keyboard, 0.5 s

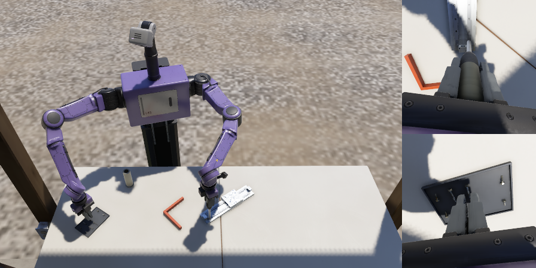R -583 1445 908, 7 100 -6, 63 0 77, 8. L 18 1324 907, 1 100 0, 42 0 -91, 29. Base. Camera 1486, -1 70 72, 100 2 0

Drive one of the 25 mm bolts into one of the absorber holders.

R> f8 L> r14 x29
